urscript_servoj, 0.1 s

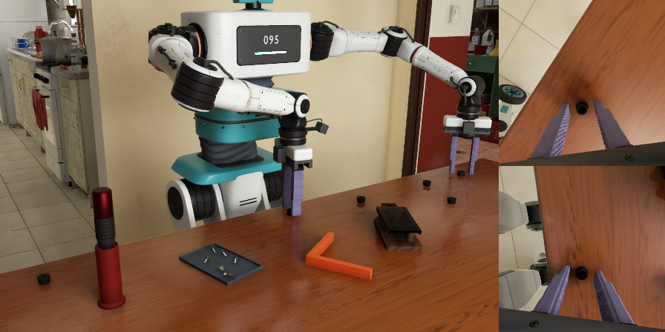R joints 81 19 -108 120 -108 77 31, 288 -36 21, 0 1 -100, 96 -27 0, 44. L joints 72 90 -96 84 -88 66 -55, 341 603 19, 0 1 -100, 76 65 1, 44. Torso joints 342. Base. Camera 1196 -792 480, -79 54 -29, 57 82 0
servoj([1.4095, 0.3310, -1.8774, 2.1000, -1.8897, 1.3428, 0.5363]) # right
rq_move(168) # right
servoj([1.2589, 1.5698, -1.6756, 1.4675, -1.5319, 1.1545, -0.9673]) # left
rq_move(167) # left
set_torso([0.342])
set_base([0.000, 0.000, 0.0000])

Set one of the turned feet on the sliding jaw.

servoj([1.4077, 0.3303, -1.8789, 2.0980, -1.8915, 1.3421, 0.5358]) # right
set_base([0.000, 0.000, -0.0002])
